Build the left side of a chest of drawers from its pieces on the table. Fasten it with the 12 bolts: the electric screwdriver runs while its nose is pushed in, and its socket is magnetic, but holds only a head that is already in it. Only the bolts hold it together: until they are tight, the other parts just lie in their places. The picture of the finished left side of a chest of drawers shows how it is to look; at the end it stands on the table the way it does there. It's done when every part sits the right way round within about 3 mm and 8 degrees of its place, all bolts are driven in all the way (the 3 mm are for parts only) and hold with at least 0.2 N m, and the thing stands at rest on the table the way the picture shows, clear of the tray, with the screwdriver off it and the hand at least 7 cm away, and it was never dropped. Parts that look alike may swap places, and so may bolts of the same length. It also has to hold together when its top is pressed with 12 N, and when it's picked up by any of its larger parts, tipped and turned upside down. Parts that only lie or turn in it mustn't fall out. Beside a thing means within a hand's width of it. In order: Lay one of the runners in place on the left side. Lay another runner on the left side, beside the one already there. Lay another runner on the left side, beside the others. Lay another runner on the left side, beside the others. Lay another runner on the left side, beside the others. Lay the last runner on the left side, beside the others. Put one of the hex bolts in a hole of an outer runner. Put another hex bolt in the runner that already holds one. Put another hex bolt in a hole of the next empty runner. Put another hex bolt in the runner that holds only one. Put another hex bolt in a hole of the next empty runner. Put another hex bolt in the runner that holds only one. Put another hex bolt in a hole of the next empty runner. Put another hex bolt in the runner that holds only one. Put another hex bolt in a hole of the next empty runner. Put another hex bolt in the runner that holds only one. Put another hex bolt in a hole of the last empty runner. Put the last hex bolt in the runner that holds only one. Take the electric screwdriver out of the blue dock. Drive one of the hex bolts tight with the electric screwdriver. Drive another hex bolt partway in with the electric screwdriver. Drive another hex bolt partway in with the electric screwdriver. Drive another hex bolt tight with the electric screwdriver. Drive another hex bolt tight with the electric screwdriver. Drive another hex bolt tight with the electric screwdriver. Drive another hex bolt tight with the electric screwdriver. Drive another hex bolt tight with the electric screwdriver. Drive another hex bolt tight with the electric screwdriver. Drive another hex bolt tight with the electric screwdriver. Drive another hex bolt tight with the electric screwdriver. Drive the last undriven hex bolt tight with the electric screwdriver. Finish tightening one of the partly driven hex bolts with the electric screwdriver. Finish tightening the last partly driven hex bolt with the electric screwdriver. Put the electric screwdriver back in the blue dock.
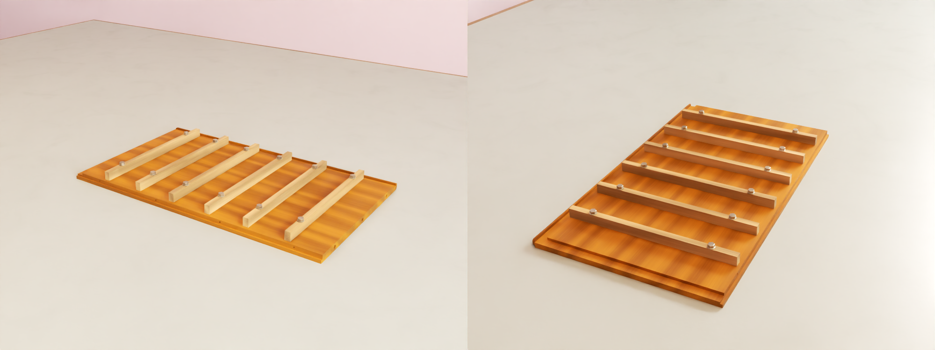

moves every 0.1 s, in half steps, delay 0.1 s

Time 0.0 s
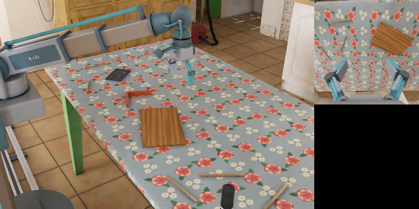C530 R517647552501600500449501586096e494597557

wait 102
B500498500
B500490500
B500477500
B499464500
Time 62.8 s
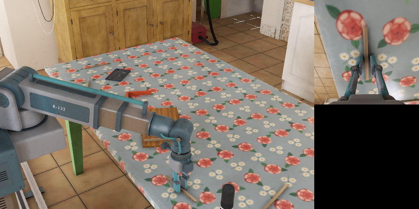C530 R514725497500600499580500560020e491664504

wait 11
R500500500500500500490
R500500500500500500490
R500500500500500500487
hold
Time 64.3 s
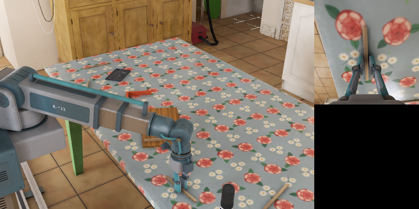C530 R514725497500600499580500560009e491664504

hold
R500500500500500500496
hold
hold
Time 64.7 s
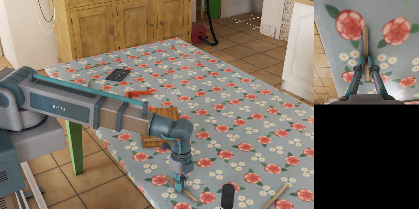C530 R514725497500600499580500560009e491664504

R500500500500500500504
hold
hold
hold
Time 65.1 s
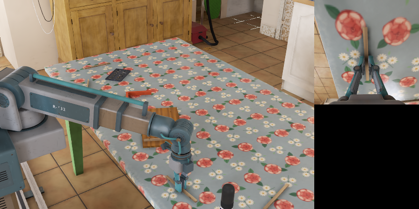C530 R514725497500600499580500560009e491664504

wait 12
R500490500
R500476500
R498460510500498500500
R493450527500494500500
R485448556500488500500
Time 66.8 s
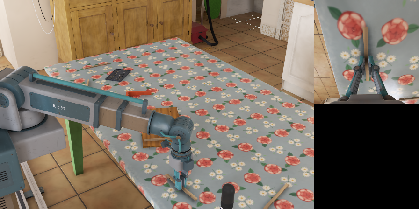C530 R514722498500600499580500560009e491661504

R478456580500482500500
R474466604500478500500
R473476615502474501500
R470484623502472501500
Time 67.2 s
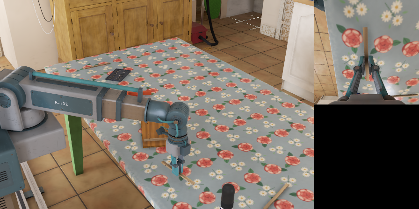C530 R512714509500600499574501567009e487655514

R469490625502472501500
R466494625500470500500
R466496625500470500500
R466494625503470500500
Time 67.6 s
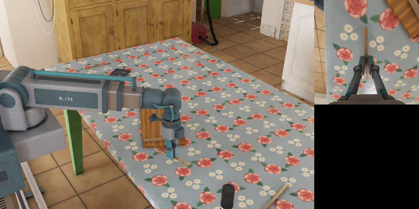C530 R507712530500600499563501578009e482653531

R466492628503472500500
R465492630502472501500
R467496631502472501500
R468498629502472501500
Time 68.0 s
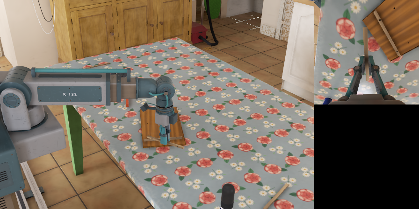C530 R501711551501600499549501587009e476652548

R469500627502470501500
R467500626502470501500
R469498625503470500500
R469498627503472500500
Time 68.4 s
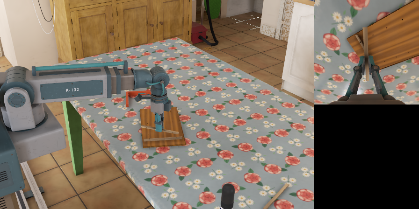C530 R496711573500600499533501594009e472652565

R469496627501472498500
R468496629500472500500
R465496627500470500500
R463498628502470501500
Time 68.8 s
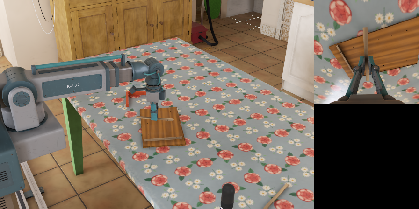C530 R490710594501600499517501599009e468651583

R463498628502470501500
R462500630502472501500
R463500628502472501500
R465498627502472501500
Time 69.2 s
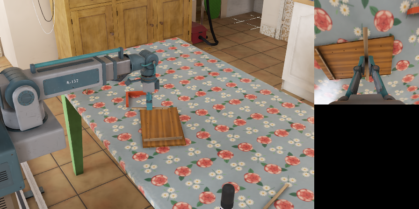C530 R484710616501600499500501600009e464651601

R467498626502470501500
R467498626502470501500
R466502628500472500500
R469502625500472500500
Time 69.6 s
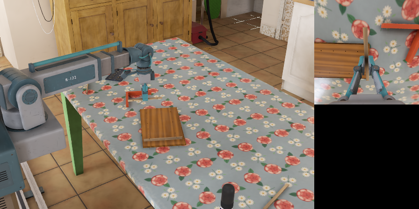C530 R479710637501600499483501599009e461651619

R470504619502474501500
R473506608502476501500
R476510600502478501500
R478518587501480498500
